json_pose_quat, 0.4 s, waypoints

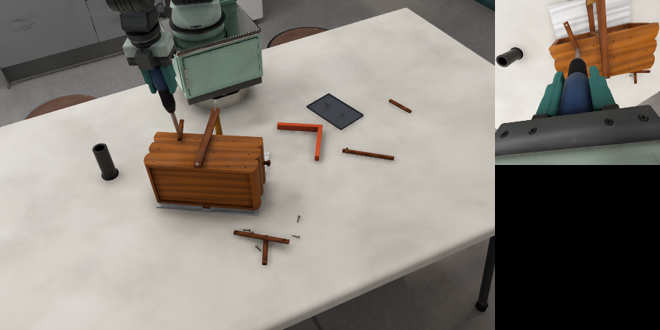R 344 -217 317, -2 9 -100, 55 84 6, 34. Camera 1240 -337 920, -67 22 -70, 39 92 -8
{"arm": {"position": [0.344, -0.217, 0.317], "rotation": [0.024, -0.284, -0.958, -0.038], "gripper": 0.034}}

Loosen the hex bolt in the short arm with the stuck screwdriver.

{"arm": {"position": [0.344, -0.217, 0.308], "rotation": [0.043, -0.282, -0.958, -0.027], "gripper": 0.000}}
